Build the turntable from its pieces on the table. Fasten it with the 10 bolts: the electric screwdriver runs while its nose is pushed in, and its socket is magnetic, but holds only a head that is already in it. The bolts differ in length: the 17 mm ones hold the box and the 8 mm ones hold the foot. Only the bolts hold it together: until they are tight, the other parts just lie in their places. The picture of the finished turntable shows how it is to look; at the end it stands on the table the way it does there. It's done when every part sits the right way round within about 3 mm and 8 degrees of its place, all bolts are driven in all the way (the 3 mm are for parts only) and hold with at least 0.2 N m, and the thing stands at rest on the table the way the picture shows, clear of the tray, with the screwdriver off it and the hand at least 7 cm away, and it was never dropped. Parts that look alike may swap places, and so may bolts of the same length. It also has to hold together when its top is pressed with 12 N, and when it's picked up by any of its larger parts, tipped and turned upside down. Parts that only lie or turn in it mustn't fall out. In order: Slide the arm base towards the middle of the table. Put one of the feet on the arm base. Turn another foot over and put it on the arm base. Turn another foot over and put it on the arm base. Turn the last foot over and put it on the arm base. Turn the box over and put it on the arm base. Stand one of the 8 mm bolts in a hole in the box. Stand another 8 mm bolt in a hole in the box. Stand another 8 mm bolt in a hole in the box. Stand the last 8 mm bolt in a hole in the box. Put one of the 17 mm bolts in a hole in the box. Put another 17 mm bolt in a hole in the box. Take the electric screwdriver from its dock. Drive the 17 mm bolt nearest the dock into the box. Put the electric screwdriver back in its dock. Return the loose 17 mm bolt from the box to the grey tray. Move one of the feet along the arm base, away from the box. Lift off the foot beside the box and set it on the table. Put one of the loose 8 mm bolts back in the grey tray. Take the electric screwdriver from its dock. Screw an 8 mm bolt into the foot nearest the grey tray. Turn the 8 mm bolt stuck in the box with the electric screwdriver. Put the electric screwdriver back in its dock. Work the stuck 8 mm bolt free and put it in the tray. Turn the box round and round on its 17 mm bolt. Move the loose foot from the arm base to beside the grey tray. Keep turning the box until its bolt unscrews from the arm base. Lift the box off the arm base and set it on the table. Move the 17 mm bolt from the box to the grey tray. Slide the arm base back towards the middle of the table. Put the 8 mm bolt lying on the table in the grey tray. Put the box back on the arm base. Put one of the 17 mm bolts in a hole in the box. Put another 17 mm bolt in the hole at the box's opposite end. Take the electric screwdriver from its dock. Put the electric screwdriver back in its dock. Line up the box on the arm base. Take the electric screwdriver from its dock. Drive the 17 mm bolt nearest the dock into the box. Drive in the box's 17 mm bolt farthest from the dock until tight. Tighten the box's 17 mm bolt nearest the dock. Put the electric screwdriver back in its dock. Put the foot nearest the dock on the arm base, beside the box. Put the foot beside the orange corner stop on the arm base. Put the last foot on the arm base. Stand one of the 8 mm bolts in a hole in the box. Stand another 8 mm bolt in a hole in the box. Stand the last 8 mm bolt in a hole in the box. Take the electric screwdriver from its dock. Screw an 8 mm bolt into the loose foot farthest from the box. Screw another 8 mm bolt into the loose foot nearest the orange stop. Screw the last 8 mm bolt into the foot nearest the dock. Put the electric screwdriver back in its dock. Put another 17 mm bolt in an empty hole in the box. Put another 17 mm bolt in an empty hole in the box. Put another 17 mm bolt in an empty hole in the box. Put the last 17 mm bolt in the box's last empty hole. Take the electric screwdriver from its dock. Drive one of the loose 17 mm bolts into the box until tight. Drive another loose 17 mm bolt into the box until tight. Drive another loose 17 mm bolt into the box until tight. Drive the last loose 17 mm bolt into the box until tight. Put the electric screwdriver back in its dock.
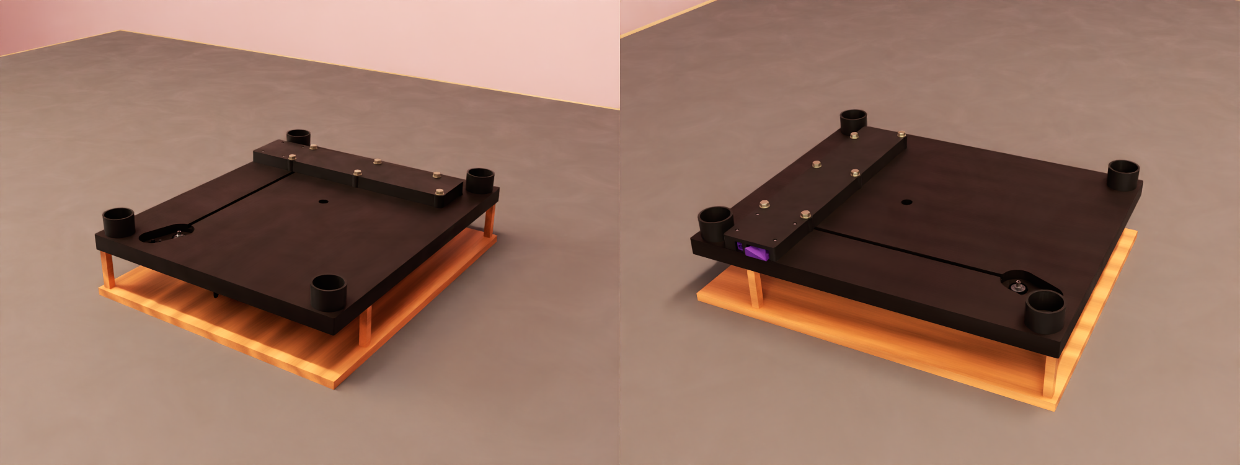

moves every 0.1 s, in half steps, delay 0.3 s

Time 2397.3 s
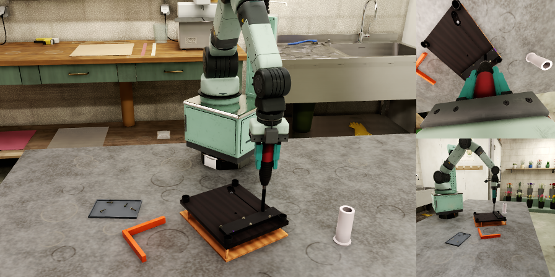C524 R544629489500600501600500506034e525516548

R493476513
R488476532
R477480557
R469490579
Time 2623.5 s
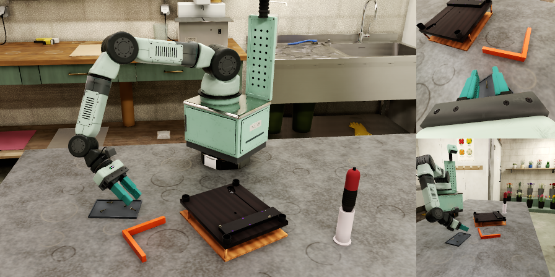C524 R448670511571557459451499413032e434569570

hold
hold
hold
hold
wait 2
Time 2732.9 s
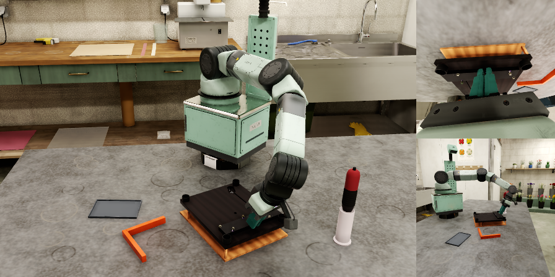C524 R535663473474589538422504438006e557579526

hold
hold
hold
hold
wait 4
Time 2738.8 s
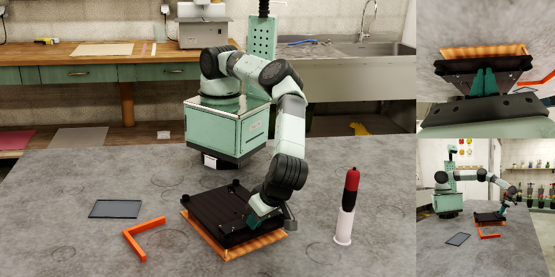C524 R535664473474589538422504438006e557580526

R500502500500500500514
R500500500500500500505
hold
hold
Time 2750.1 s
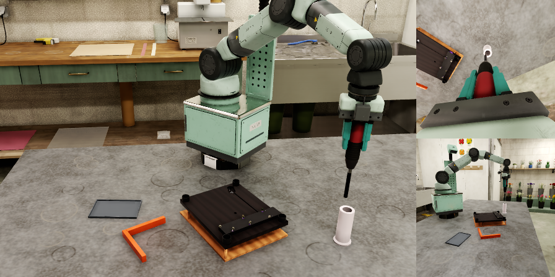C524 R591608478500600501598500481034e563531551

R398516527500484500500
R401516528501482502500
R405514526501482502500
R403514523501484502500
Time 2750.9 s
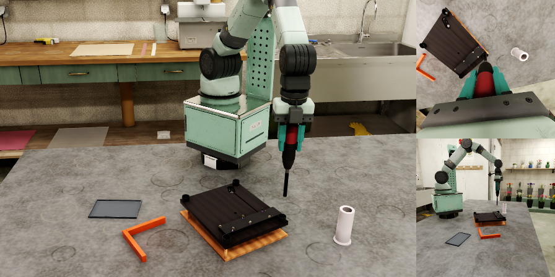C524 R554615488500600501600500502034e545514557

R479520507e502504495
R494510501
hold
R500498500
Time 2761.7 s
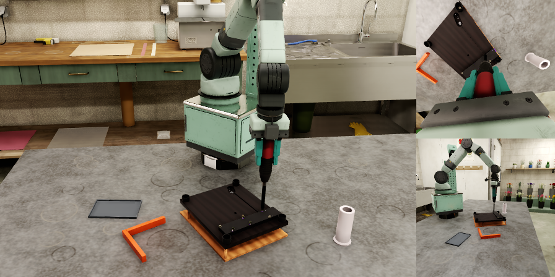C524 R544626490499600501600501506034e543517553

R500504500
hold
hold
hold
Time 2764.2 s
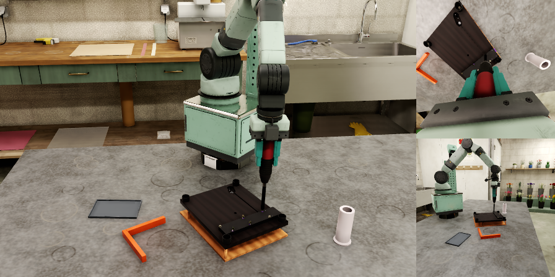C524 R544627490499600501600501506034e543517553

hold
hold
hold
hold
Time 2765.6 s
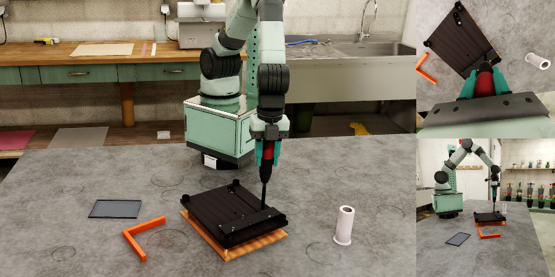C524 R544627490499600501600501506034e543517553

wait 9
R499504503
R499506503
R499510503
R499512503
hold
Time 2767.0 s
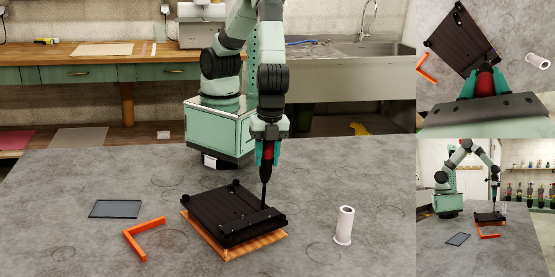C524 R544627490499600501600501506034e543517553

R499506503
R499502503502500499500
R499500503
hold
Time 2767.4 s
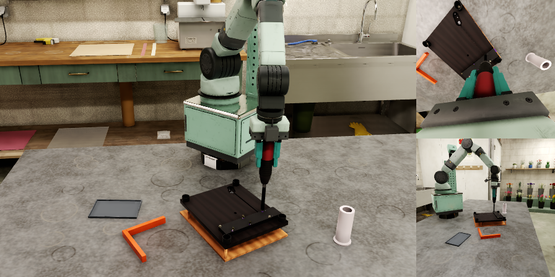C524 R544627490499600501600501506034e543517553

hold
hold
hold
hold
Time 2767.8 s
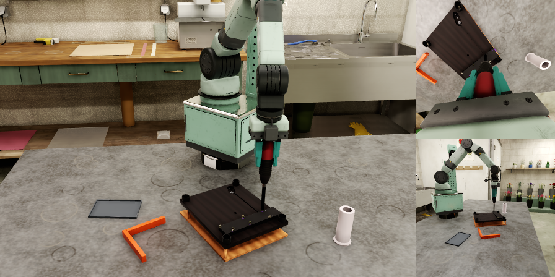C524 R544627490500600501600500506034e543517553

hold
hold
hold
hold
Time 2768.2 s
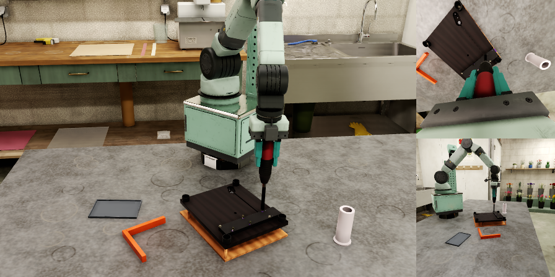C524 R544627490500600500600500506034e543517553

hold
hold
hold
hold
hold
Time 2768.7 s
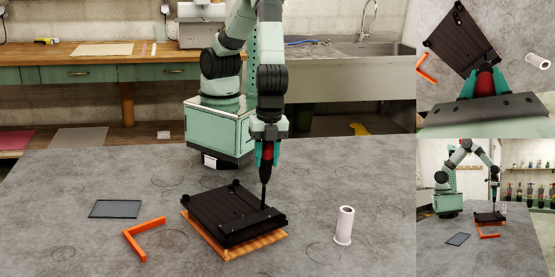C524 R544627490500600500600500506034e543517553

hold
hold
hold
hold
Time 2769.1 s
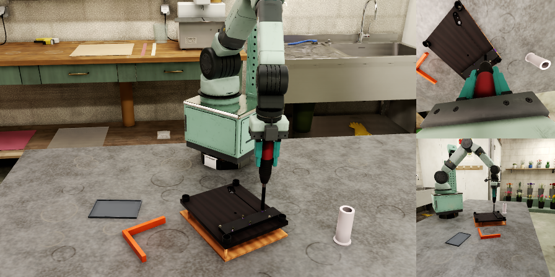C524 R544627490500600500600500506034e543517553

hold
hold
hold
hold
hold
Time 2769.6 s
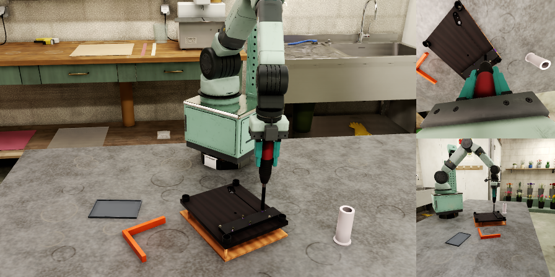C524 R544627490500600500600500506034e543517553

hold
hold
hold
hold
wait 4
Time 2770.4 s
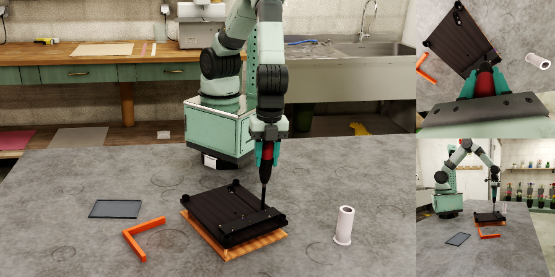C524 R544627490500600500600500506034e543517553

hold
hold
hold
hold
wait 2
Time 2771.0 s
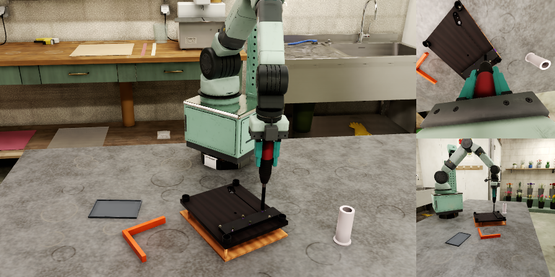C524 R544627490500600500600500506034e543517553

hold
hold
hold
hold
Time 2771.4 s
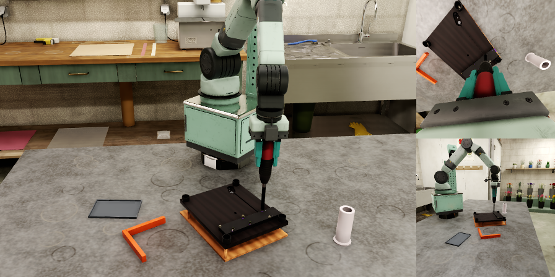C524 R544627490500600500600500506034e543517553

hold
R500504500503500501500
R501504497504500500500
R501504497
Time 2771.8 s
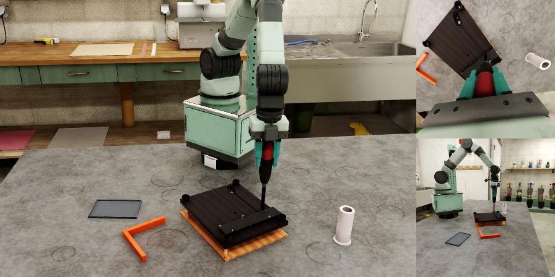C524 R544627490500600500600500506034e543517553

R502506499503500501500
R501506502
hold
hold
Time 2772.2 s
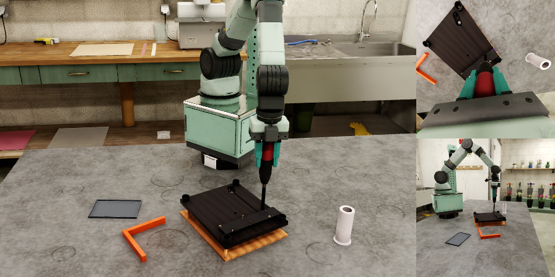C524 R544627489499600502600501506034e543517552

hold
hold
R501506502
hold
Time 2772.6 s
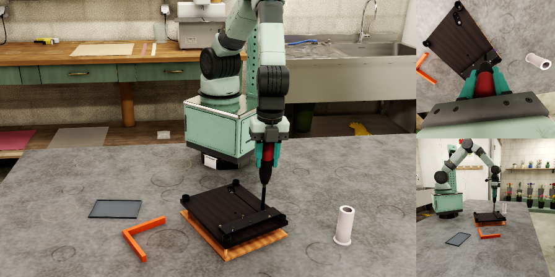C524 R544627489499600502600501506034e543517552

hold
hold
hold
hold
hold
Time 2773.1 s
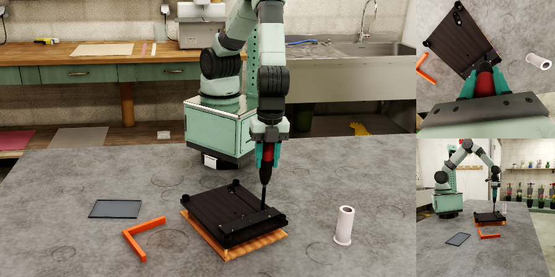C524 R544628489499600502600501506034e543518552

hold
R499506503
hold
hold
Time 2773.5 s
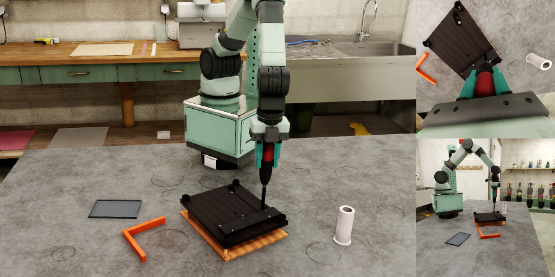C524 R544628489499600502600501506034e543518552

hold
hold
hold
hold
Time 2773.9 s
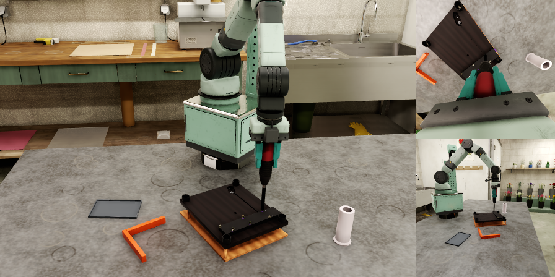C524 R544628489499600502600501506034e543518552

R501506502
hold
hold
hold
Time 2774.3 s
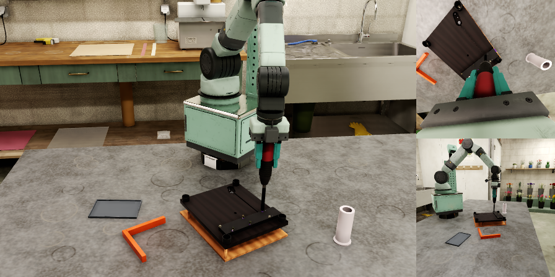C524 R544628489499600502600501506034e543518552

hold
hold
hold
hold
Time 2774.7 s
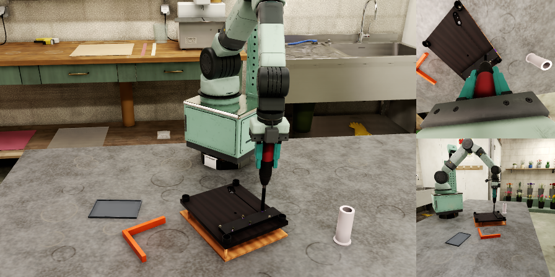C524 R544628489499600502600501506034e543518552

R501506502
hold
hold
hold
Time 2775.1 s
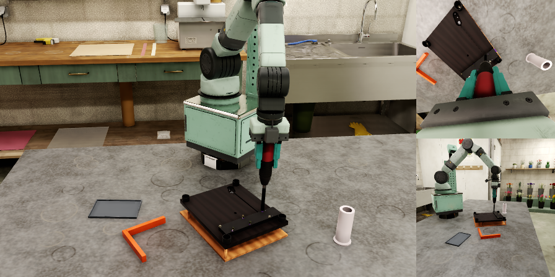C524 R544628489499600502600501506034e543518552

hold
hold
hold
hold
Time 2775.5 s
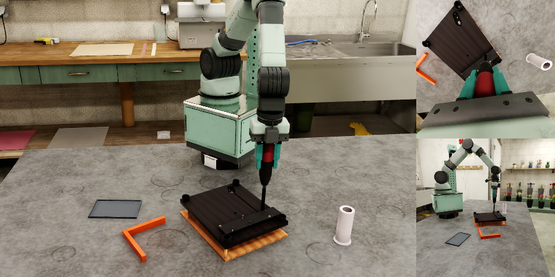C524 R544628489499600502600501506034e543518552

R499506503
hold
hold
hold
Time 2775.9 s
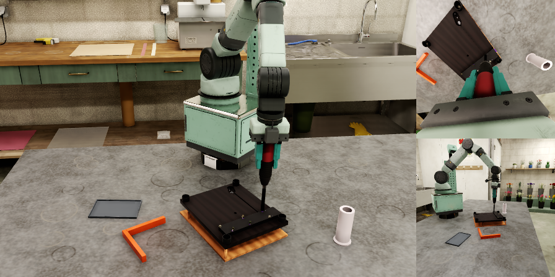C524 R544628489499600502600501506034e543518552

hold
hold
hold
hold
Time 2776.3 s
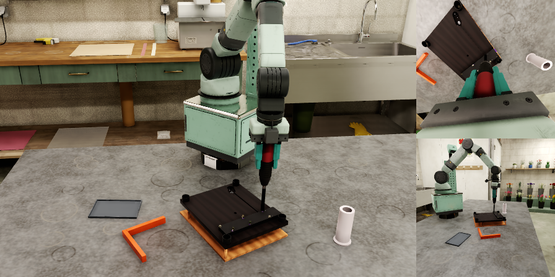C524 R544628489499600502600501506034e543518552

R501506502
hold
hold
hold
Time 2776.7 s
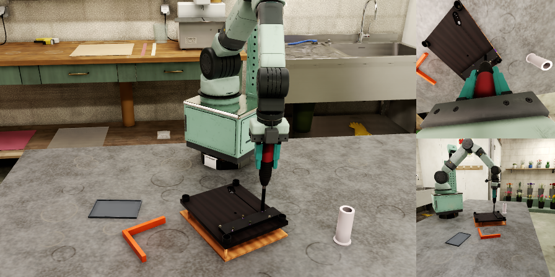C524 R544628489499600502600501506034e543518551

hold
hold
hold
hold
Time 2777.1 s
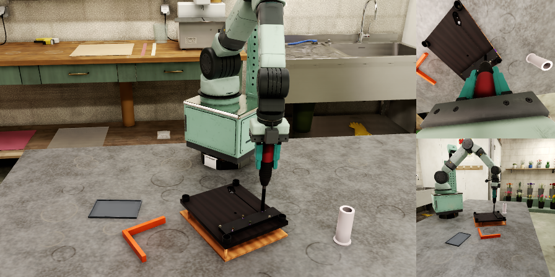C524 R544629489499600502600501506034e543518551

hold
hold
hold
hold
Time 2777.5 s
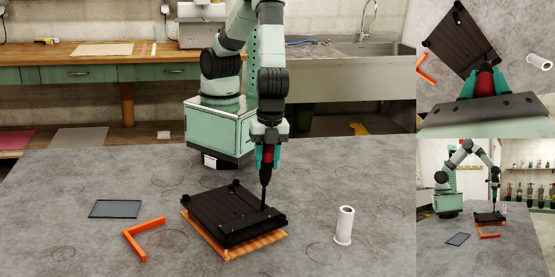C524 R544629489499600502600501506034e543518551

hold
hold
Re391492470
hold
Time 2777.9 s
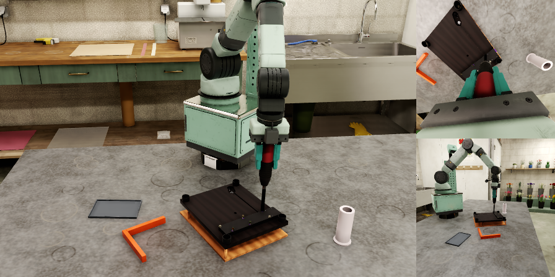C524 R544629489499600502600501506034e543518551

R498502501
hold
hold
hold
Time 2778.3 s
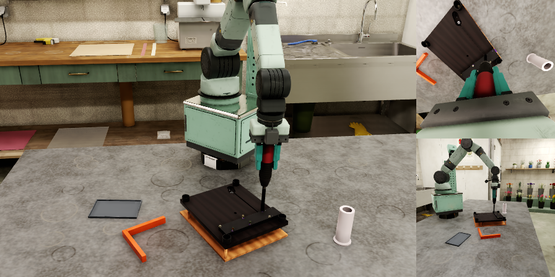C524 R544629489499600502600501506034e530517548

hold
hold
hold
hold
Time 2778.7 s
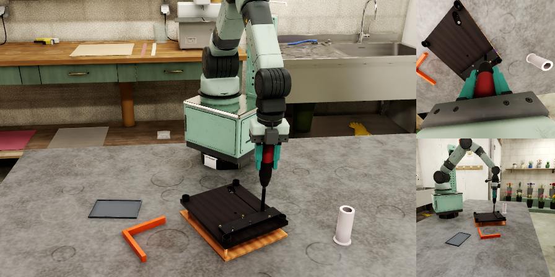C524 R544629489499600502600501506034e530517548

hold
hold
hold
hold
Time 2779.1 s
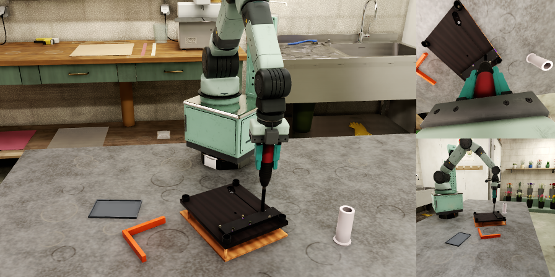C524 R544629489499600502600501506034e530517548

hold
hold
hold
hold
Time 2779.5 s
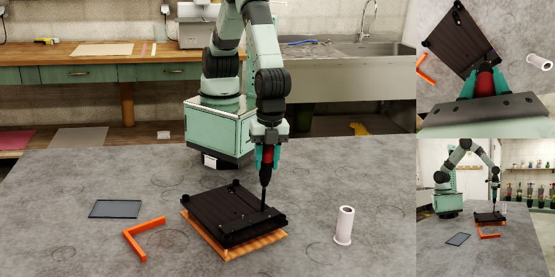C524 R544629489499600502600501507034e530517548

hold
hold
hold
hold
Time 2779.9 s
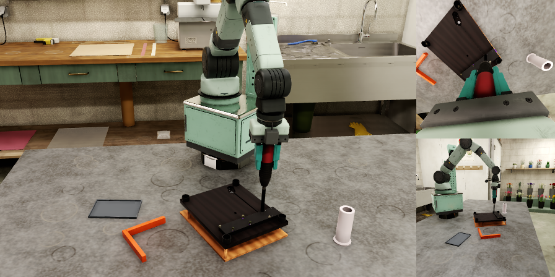C524 R544629489499600502600501506034e530517548

hold
hold
hold
hold
